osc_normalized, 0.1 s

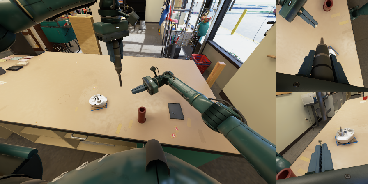R 494 86 135, -46 87 -19, 88 47 -2, 2. L 484 150 326, -1 0 -100, -84 54 1, 32. Base. Camera 111 11 501, 72 10 -69, 14 -99 0

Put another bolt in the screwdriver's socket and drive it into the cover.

[-0.015, 0.065, 0.017, 0.052, 0.030, 0.002, 0.95, 0.000, 0.000, 0.000, 0.000, 0.000, 0.000, 1.00, 0.000, 0.000, 0.000]
